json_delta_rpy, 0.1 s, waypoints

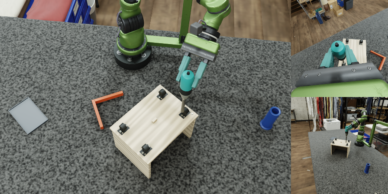R 379 233 383, 76 -28 -59, -35 -94 -1, 37. Camera 894 192 1108, -52 -8 -85, -13 99 -1

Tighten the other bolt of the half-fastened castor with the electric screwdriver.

{"arm": {"position": {"x": -4.3, "y": -5.6, "z": -10.0}, "rotation": {"roll": 0.0, "pitch": -0.1, "yaw": 0.0}, "grip": 0.29}}
